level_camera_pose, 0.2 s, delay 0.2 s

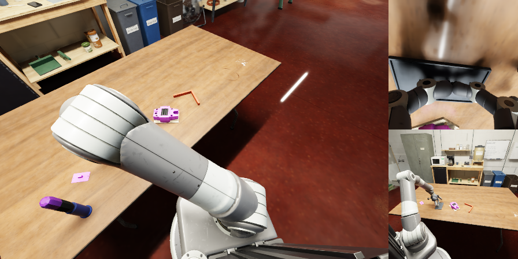R -331 714 429, 13 95 28, -83 -5 56, 0, tips 0 -13 158, 30 107 170, 0 8 160, -30 105 171. Base. Camera 731, 0 82 57, 100 0 0
R417678357513595528417495556000t500500500i500500500m500500500r500500500 B500500500

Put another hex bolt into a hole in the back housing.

Rt500503498i500499501m500497499
